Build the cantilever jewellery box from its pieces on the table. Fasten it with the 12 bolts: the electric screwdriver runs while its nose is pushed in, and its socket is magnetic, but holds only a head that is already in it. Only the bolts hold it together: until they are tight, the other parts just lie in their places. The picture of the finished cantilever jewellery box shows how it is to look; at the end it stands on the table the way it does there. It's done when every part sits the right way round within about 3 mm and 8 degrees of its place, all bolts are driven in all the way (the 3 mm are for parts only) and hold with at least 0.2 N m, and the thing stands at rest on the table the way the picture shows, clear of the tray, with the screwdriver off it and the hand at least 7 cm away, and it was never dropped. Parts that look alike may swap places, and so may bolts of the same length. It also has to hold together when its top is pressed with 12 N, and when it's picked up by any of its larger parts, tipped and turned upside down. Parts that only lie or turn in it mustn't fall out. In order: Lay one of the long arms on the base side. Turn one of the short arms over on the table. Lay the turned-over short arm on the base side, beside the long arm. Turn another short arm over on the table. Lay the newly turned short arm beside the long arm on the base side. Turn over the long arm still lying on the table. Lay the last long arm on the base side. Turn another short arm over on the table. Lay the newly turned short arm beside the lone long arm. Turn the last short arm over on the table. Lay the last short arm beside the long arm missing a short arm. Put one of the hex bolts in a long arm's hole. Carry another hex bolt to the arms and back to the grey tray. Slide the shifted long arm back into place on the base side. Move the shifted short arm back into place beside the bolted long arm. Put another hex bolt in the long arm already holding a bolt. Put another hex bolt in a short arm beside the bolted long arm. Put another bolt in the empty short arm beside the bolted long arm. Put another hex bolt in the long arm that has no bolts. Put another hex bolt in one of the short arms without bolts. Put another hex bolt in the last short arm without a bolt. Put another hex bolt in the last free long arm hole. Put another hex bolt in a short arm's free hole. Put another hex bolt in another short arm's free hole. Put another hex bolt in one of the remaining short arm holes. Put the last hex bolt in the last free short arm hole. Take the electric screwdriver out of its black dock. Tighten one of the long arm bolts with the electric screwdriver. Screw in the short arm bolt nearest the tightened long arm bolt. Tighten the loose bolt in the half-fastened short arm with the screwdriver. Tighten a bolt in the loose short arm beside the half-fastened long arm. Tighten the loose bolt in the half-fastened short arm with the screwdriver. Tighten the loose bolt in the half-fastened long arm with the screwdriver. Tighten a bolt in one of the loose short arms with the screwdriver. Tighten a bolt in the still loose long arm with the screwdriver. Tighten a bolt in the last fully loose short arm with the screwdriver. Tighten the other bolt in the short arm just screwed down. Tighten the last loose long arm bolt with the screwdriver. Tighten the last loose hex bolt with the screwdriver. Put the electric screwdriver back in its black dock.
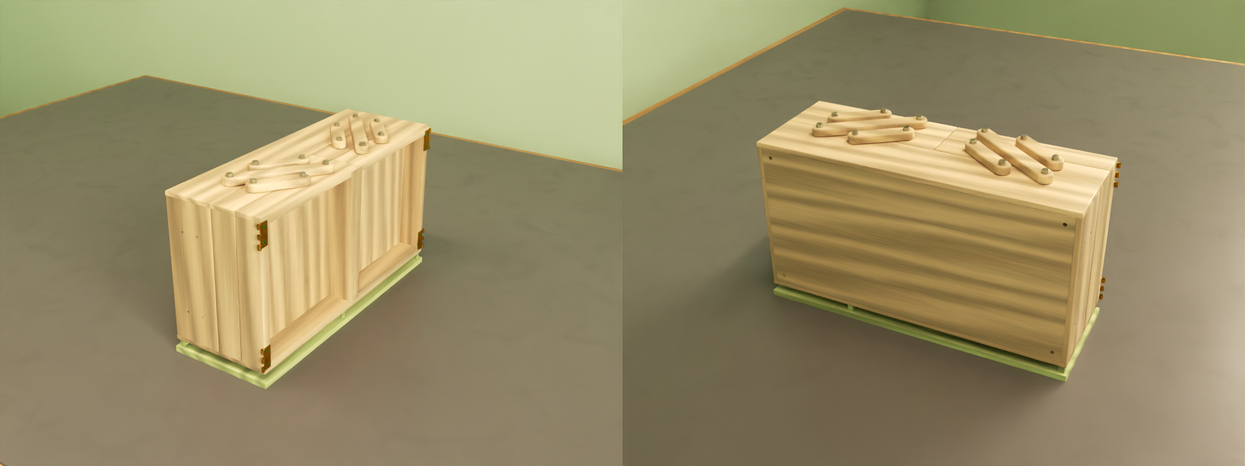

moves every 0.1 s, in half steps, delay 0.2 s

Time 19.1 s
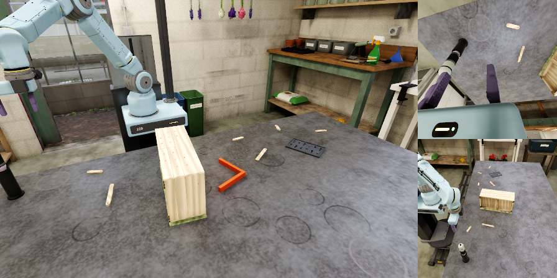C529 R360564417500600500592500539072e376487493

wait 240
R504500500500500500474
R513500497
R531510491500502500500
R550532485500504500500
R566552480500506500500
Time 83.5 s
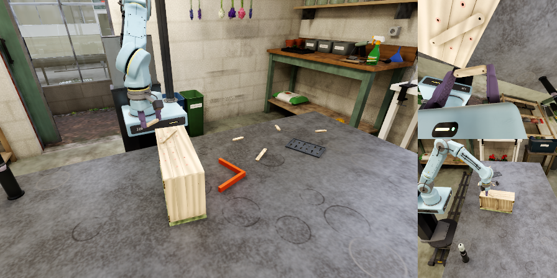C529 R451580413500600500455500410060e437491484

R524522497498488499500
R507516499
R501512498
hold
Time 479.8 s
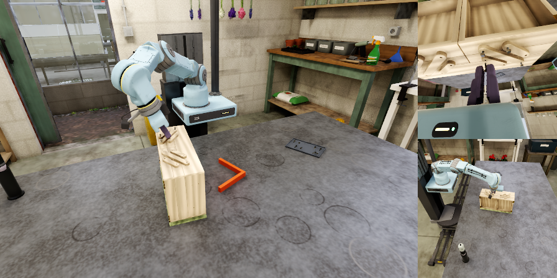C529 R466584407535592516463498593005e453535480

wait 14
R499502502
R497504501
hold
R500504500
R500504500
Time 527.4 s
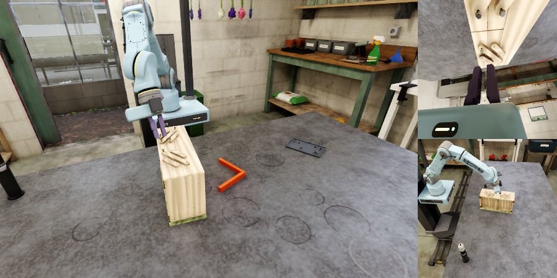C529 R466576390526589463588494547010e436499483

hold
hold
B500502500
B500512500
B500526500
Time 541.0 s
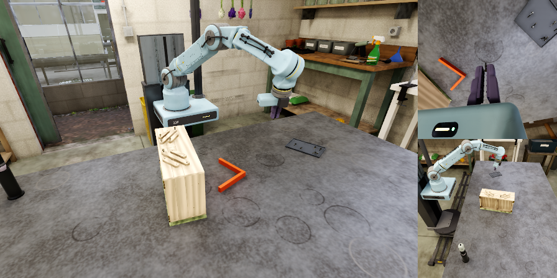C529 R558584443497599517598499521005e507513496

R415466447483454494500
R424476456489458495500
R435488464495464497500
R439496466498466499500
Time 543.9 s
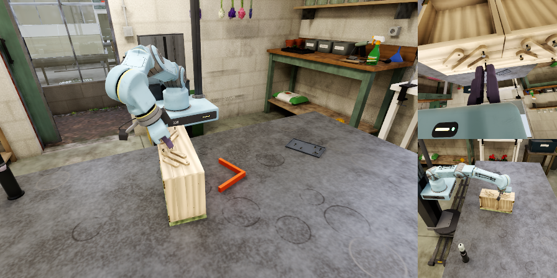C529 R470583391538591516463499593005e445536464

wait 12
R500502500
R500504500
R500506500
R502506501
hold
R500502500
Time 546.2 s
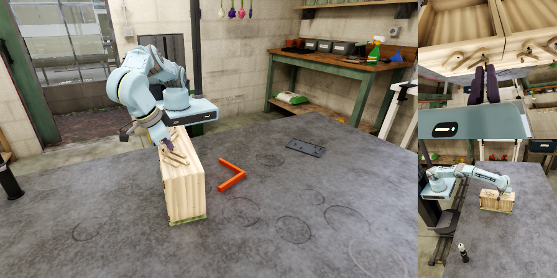C529 R470585391538591516464499593005e444536464

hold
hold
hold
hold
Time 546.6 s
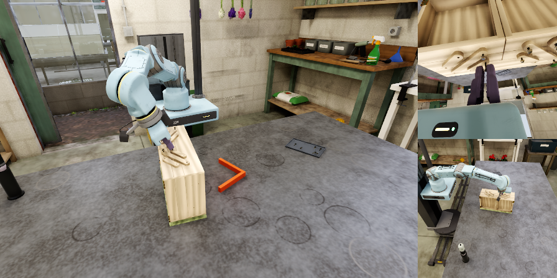C529 R470585391539591516464499593005e444536464

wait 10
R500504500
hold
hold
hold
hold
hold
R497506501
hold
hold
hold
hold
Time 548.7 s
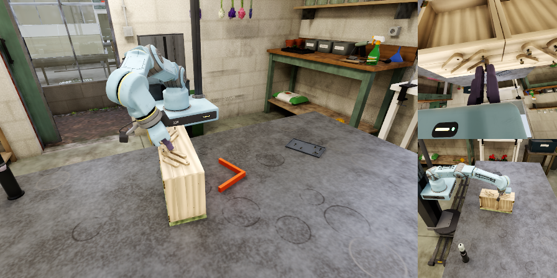C529 R470586391538591516464499593005e444536464

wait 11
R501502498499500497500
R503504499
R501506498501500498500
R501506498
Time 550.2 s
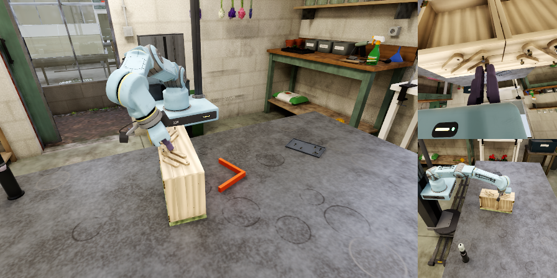C529 R470586391539591516463499593005e444536464

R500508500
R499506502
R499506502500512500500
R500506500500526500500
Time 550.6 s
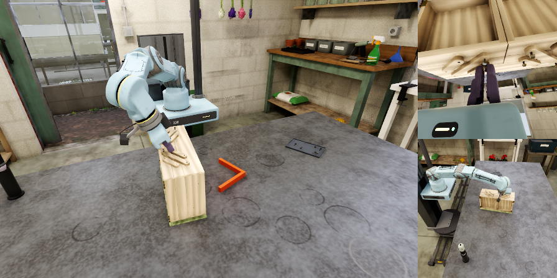C529 R470587391540590516463499593005e443537464

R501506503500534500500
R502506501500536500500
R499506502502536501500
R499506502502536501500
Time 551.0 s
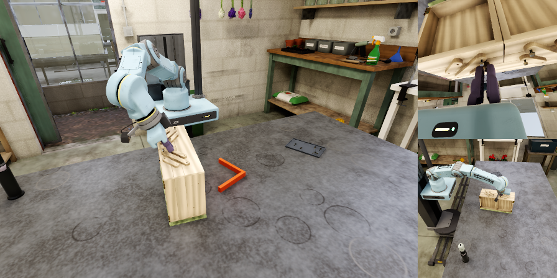C529 R471587391543590508482500598006e439529468

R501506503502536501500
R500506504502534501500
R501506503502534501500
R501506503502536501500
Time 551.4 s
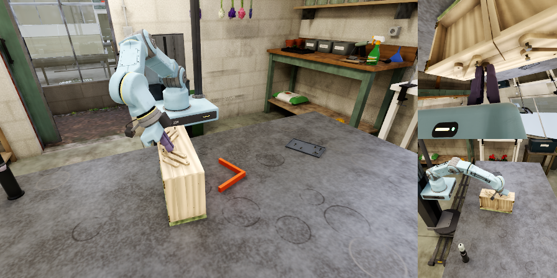C529 R471587391544590495512500599006e437521472

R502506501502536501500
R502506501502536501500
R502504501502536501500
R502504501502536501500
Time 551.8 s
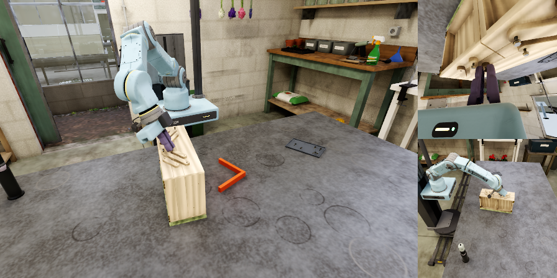C529 R471587391541590484538499593005e438515476

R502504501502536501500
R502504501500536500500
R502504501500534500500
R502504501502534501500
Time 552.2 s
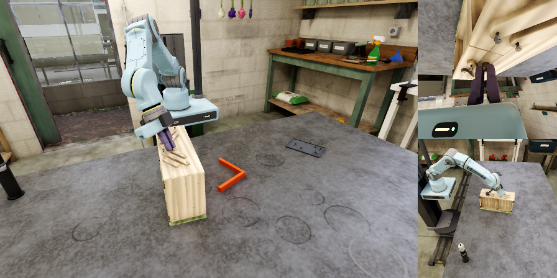C529 R471587392535590473561500579005e442509479

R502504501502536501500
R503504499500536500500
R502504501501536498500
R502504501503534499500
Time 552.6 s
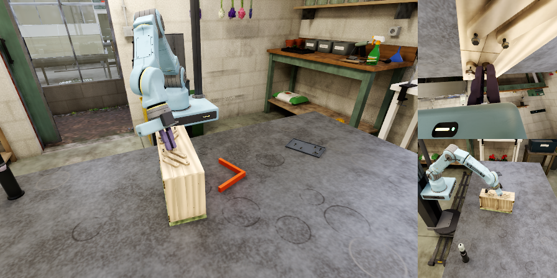C529 R472587392527590465579500561005e448505482

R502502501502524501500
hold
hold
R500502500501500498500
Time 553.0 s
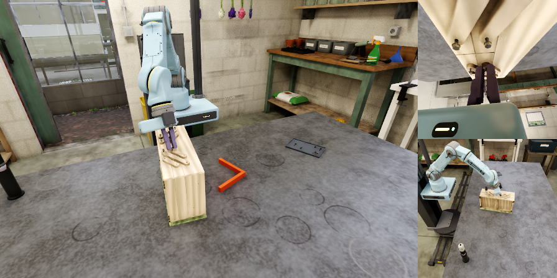C529 R472587392520590461589500546005e454503483

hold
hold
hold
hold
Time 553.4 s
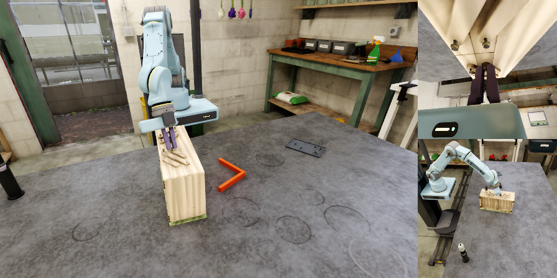C529 R472587392521590462589499546005e453504483

hold
hold
hold
hold
hold
hold
hold
R500500500
hold
hold
hold
hold
hold
hold
hold
hold
hold
hold
hold
hold
hold
R500498500
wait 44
R500498500500500500515
R500498500500500500504
hold
hold
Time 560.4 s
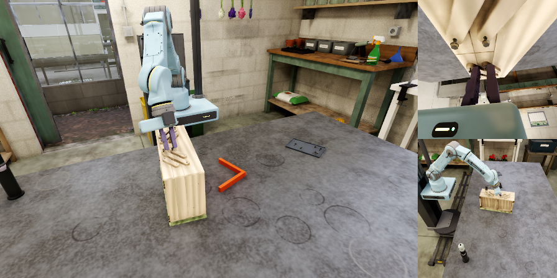C529 R472587392521590462589499546019e454503483

hold
hold
R502496501
R502484501
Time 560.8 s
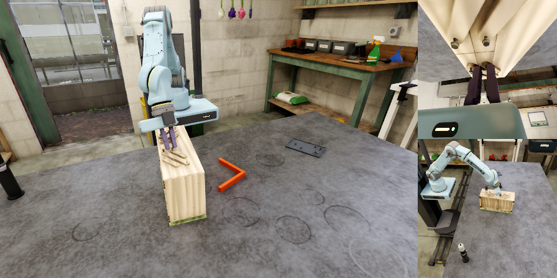C529 R472587392521590462589499546010e454503483

R507472504502502501500
R516464508504504502500
R532470516509508505500
R549484527516516508500
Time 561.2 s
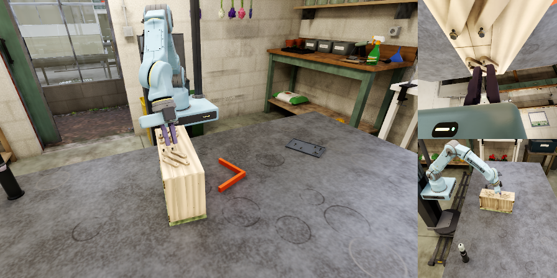C529 R474581393519591463590499544010e456501485

R567494536522522509500
R579494543527524509500
R588494547530526511500
R593496550533528510500
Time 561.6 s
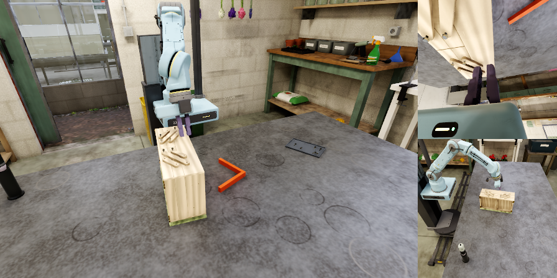C529 R489579401508597478596498529010e470501488

R593496550532530507500
R595494551533530506500
R597494552534528504500
R599494553533528501500
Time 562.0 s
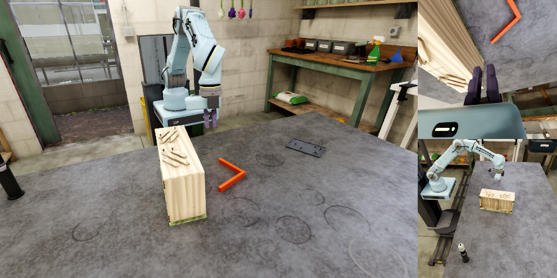C529 R509577412501600500600499507010e485506488

R596496549532526499500
R592500545530524498500
R581504539527522496500
R568504537522520496500
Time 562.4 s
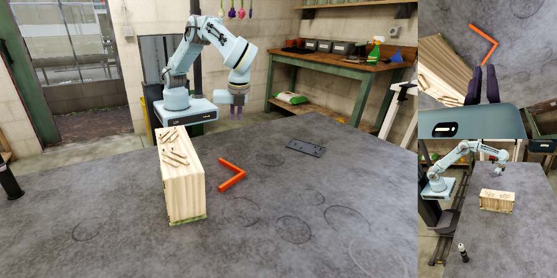C529 R530576423503597522599500487010e495515486

R567510536523520494500
R582520542526524493500
R588532543529524492500
R588540543528524490500
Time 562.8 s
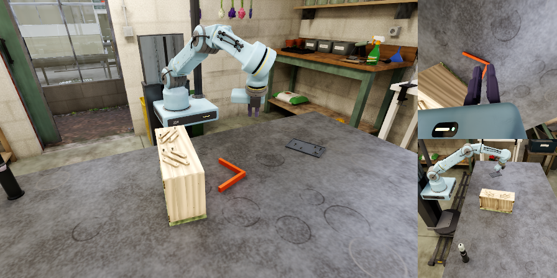C529 R543579430511593536596499473010e501523484

R584548538526524489500
R580556537523524490500
R578564536522522489500
R576570537522522487500
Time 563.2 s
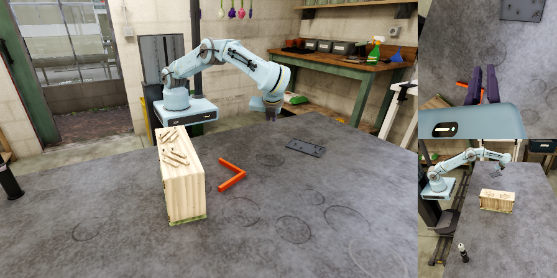C529 R562589439525583550590500456010e507533482

R570570534521522486500
R569572533518522487500
R569572531516520486500
R571576532516520486500
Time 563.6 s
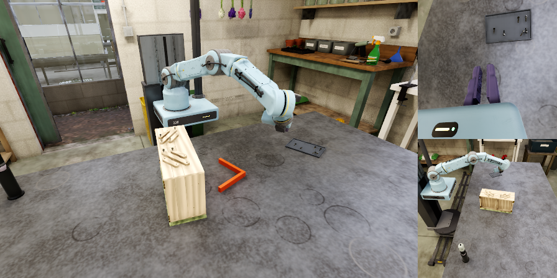C529 R578603447540571557582500442010e512543481

R567574528516520486500
R562566523514518487500
R549556518511514488500
R532542512506510492500
